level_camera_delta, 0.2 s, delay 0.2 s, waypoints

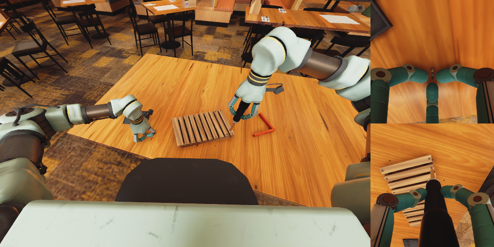R 220 381 331, 0 100 0, -52 0 -85, 22, tips 0 -17 146, 20 11 147, -16 8 147. L -219 596 343, 0 100 0, 100 0 1, 14, tips 0 15 132, 13 -8 133, -13 -7 133. Base. Camera 596, 0 81 58, 100 0 0

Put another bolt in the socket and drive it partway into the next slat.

R499499500500500500485t502519490i470484480m526489484 L499504499500500500494t500496501i496502501m504502500 B500500500
